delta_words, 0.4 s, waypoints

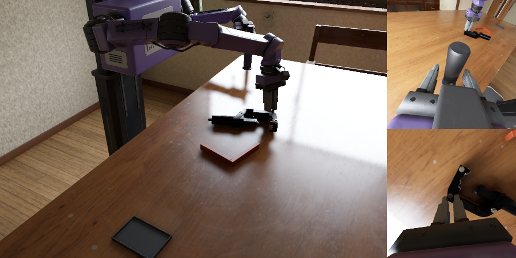R 267 548 1022, 9 98 -16, -87 -1 -50, 15. L 258 471 1521, 20 41 -89, -98 0 -22, 59. Camera 600, -1 53 85, 100 1 0

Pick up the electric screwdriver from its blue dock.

R right 0 tipaway 0 L right 5 down 11 near 25 tipaway 0
